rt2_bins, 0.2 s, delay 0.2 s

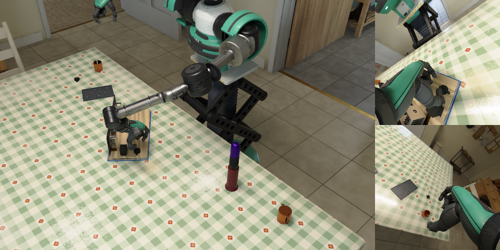R 349 -449 287, 0 0 -100, 100 -2 0, 44, tips 15 4 124, 15 81 115, 6 43 75, -10 40 66, -22 39 60. L 526 171 43, 0 1 -100, 94 34 1, 19, tips 16 -23 106, 17 -71 108, 6 -44 74, -10 -40 66, -22 -39 59. Base. Camera 989 1219 1069, -43 -64 -63, -83 56 -1

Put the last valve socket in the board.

0 152 121 104 128 128 123 199 129 136 133 130 119 124 128 128 126 128 129 127 129 128 126 118 135 143 128 128 173 204 128 128 128 128 128 128 128 128 128 128 128 128 128 128 128 128 128 128
